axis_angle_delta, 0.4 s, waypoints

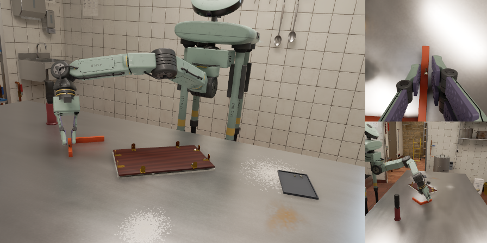R 794 -312 46, 35 35 -87, 72 -70 1, 16. Base. Camera 1493 331 403, -91 -30 -29, -34 94 8

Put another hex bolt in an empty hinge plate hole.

position: -0.5 -0.7 -0.6; rotation: 0.72 -0.69 0.00 25.3; gripper: 1.3
base: 0.0 0.0 0.0
